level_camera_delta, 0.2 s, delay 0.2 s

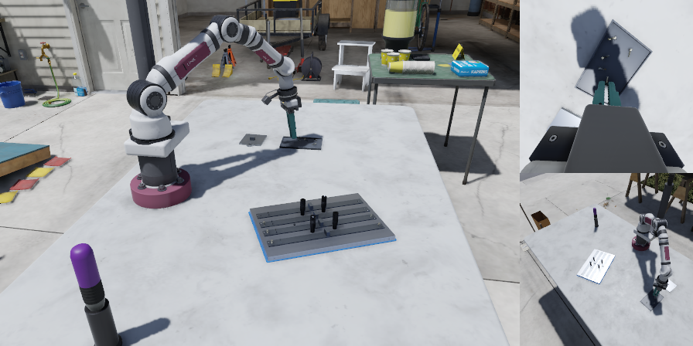R 105 558 1365, 14 99 0, 28 -4 -96, 6. Camera 1355, -1 46 89, 100 3 0

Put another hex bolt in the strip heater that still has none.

R523481414476486493494
